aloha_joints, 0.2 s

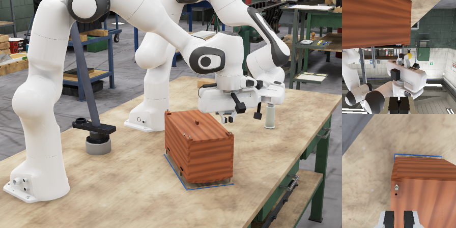R joints 26 16 9 114 -3 50 80, 554 -19 227, 0 0 -100, -69 -72 0, 11. L joints -5 18 -3 130 78 88 -149, 546 225 221, -3 -99 -15, 100 -3 0, 2. Camera 1131 -1455 757, -46 83 -32, 88 48 -1
[-0.084, 0.318, -0.053, 2.266, 1.357, 1.544, -2.595, 0.02, 0.453, 0.275, 0.159, 1.995, -0.056, 0.874, 1.405, 0.14]

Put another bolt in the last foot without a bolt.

[-0.084, 0.318, -0.053, 2.266, 1.357, 1.543, -2.594, 0.00, 0.431, 0.256, 0.214, 2.000, -0.068, 0.891, 1.077, 0.14]
